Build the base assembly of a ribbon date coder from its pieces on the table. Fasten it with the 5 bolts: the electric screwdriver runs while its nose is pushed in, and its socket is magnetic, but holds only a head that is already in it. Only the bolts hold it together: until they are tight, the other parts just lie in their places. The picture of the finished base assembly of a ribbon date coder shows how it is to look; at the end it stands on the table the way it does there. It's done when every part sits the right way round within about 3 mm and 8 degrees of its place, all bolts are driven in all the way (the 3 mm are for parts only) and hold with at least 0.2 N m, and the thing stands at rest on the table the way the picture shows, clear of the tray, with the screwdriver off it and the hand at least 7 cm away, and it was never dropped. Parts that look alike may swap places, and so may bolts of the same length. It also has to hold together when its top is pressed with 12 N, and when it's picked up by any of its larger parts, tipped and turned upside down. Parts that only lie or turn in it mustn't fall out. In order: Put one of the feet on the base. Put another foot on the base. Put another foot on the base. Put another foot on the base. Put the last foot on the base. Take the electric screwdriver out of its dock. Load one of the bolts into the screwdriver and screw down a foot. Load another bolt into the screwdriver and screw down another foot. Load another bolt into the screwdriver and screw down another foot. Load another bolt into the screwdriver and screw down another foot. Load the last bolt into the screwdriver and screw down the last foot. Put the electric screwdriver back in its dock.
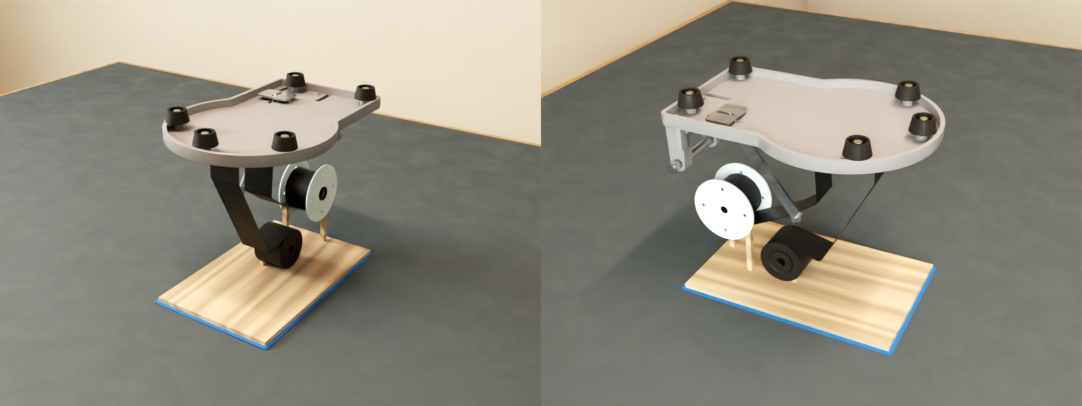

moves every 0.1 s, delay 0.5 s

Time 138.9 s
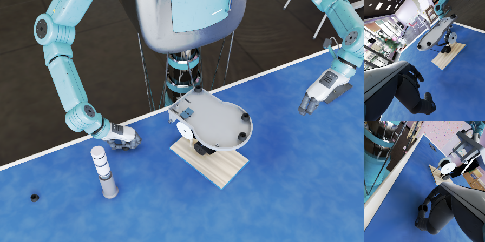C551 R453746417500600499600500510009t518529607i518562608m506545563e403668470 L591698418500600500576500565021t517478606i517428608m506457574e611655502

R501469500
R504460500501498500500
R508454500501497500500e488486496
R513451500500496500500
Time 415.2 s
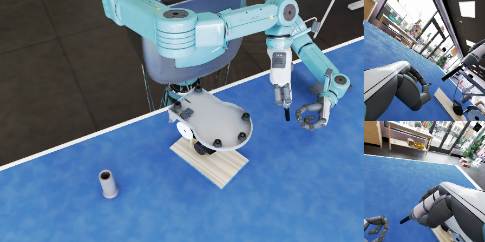C551 R570681418532595507470517406027t507528623i525568625m506571625e495626413 L590725428403511479479497598000t519460606i519447608m507455563e601709526

Ri498492498
hold
hold
hold
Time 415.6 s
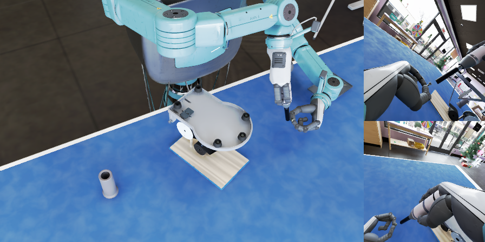C551 R570681418532595507470517406027t507528623i525568625m506571625e495626413 L583722424403506478478495597000t519460606i519447608m507455563e598710525

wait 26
L498500499500500499500
Rm500491498 L496499498500500498500
L495499497500500497500
L495499498500500497500
L496499498500500497500
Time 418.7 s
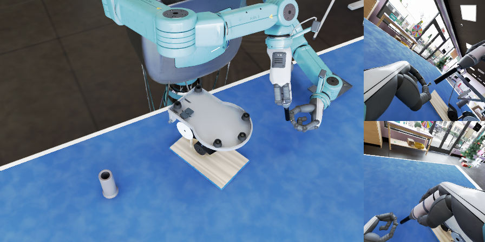C551 R570681418532595507470517406027t507528623i524568625m506571625e495626413 L583721424403506478477495597000t519460606i519447608m507455563e598711526

L496499498
L497497499500500499500
L498496500
L499498499
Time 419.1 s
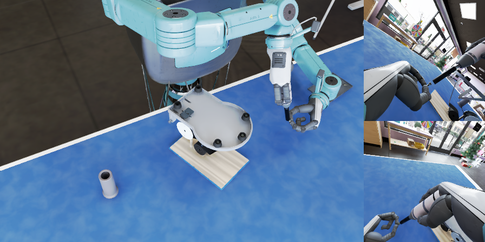C551 R570681418532595507470517406027t507528623i524568625m507571626e495626413 L581721423403509478477496597000t519460606i519447608m507455563e598711526

Rm500491497 L498500497
L499499497
L501499499
L503498501
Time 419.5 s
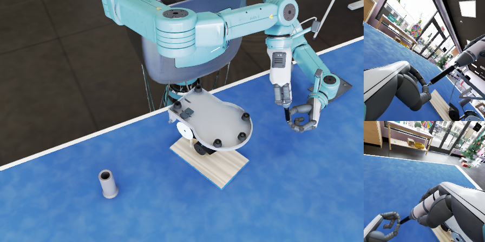C551 R570681418532595507470517406027t507528623i524568625m507571626e495626413 L580720423403512478477496597000t519460606i519447608m507455563e599710526

L503498503
L501499503
L498500502
L497500499
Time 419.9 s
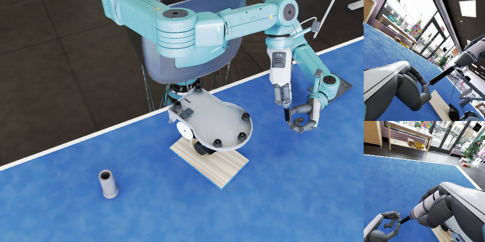C551 R570681418532595507470517406027t507528623i524568625m507571625e495626413 L579720422403512478477496597000t519460606i519447608m507455563e599710525

L497500497
L500500497
L501499499
L502498501
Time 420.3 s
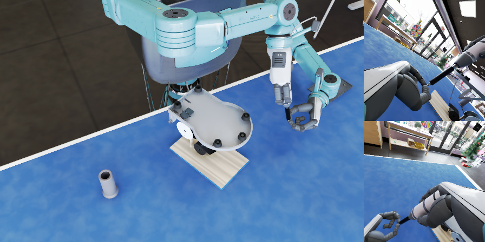C551 R570681418532595507470517406027t507527623i524568625m507571625e495626413 L580720423403512478477496597000t519460606i519447608m507455563e599710526

L502498503
L500499502
L498500500
Rt504517496 L498500499
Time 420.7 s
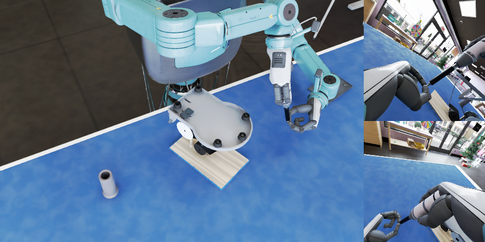C551 R570681418532595507470517406027t507528623i524568625m507571625e495626413 L580720422403512478477496597000t518460606i519447608m507455563e599710525

hold
hold
hold
hold
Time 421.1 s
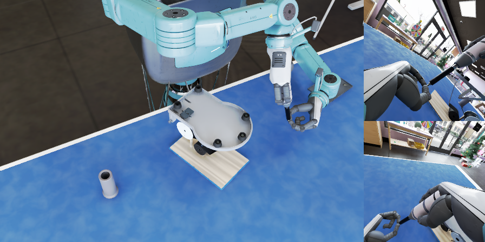C551 R570681418532595507470517406027t507528623i524568625m507571625e495626413 L580720423403512478477496597000t518460606i519447608m507455563e599710526

Rt505517496
hold
hold
hold
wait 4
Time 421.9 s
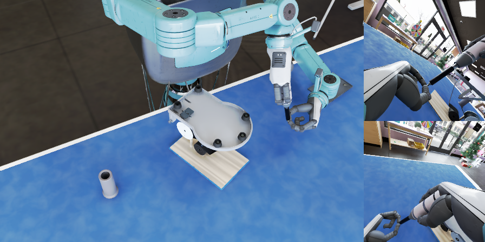C551 R570681418532595507470517406027t507528624i524568625m507571625e495626413 L580720423403512478477496597000t518460606i519447608m507455563e599710526

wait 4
Ri499493498
L499499499
hold
L498497499
L498496499
L498495499
L498494499
L498494500
L498494500
L498494499
L498494499
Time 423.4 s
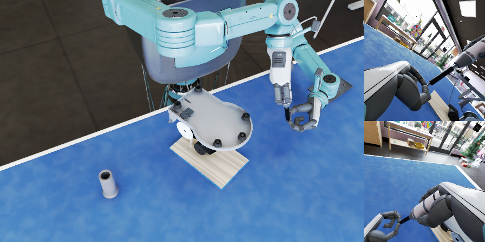C551 R570681418532595507470517406027t508528624i525568625m507571625e495626413 L579719422403512478477496597000t518459606i519446608m507455563e599710526

L498494499
hold
L499498500
L500500500
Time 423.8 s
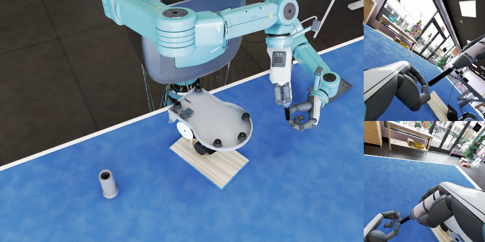C551 R570680418532595507470517406027t508528624i525568625m507571625e495626413 L579717422403512478477496597000t517459606i519446608m507455563e599710526

hold
hold
L499499500
hold
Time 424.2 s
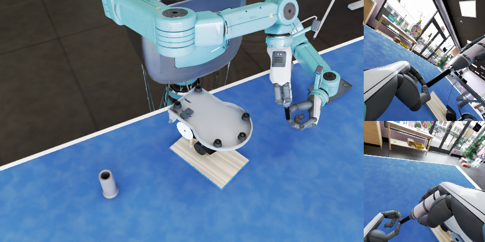C551 R570680418532595507470517406027t507528624i525568625m507571625e495626413 L579716422403512478477496597000t517459606i519446608m507455563e600710526

hold
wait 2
Rt506516496
hold
hold
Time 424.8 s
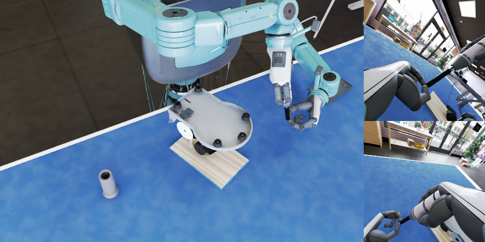C551 R570680418532595507470517406027t507528624i525568625m507571625e495626413 L579717422403512478477496597000t517459606i519446608m507455563e599710526

hold
hold
hold
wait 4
Lt503488493i503512492
